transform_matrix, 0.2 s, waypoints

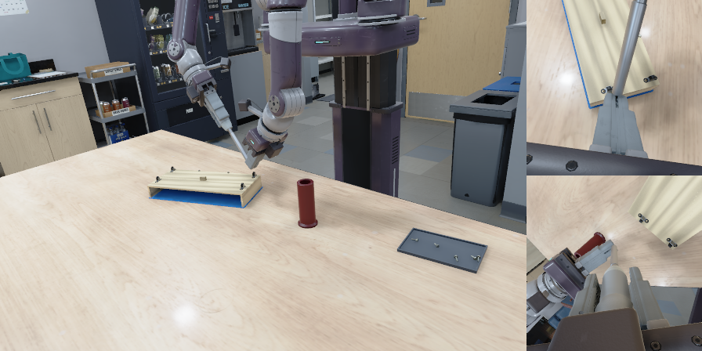R 433 -49 228, 0 64 -76, -38 -71 -60, 35. L 431 53 125, 0 -64 -76, -100 0 0, 1. Base. Camera 1031 804 487, -59 -70 -39, -73 67 -10
right matrix: 0.926 -0.378 0.002 0.433 -0.290 -0.707 0.645 -0.049 -0.242 -0.598 -0.764 0.228; gripper: 0.035
left matrix: 0.004 -1.000 0.000 0.431 -0.765 -0.003 -0.644 0.053 0.644 0.002 -0.765 0.125; gripper: 0.001
base: 0.000 0.000 0.000

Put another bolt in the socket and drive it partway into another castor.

right matrix: 0.816 -0.577 0.009 0.433 -0.450 -0.626 0.638 -0.050 -0.362 -0.525 -0.770 0.228; gripper: 0.000
left matrix: 0.003 -1.000 -0.001 0.431 -0.764 -0.002 -0.646 0.054 0.646 0.003 -0.764 0.126; gripper: 0.000
